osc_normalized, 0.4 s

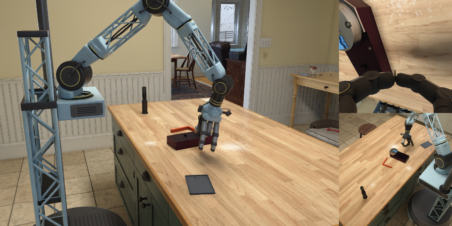R 619 -203 859, -18 37 -91, -18 -92 -34, 0, tips 0 -13 158, 30 113 166, 0 10 160, -30 114 166. Camera -14 -1526 1362, 32 91 -26, 94 -33 0

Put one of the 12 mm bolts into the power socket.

[0.126, 0.289, 0.068, 0.188, 0.252, -0.394, 1.00, 0.000, 0.000, 0.000, 0.000, 0.000, 0.000, 0.000, 0.000, 0.000, 0.000, 0.000, 0.000]
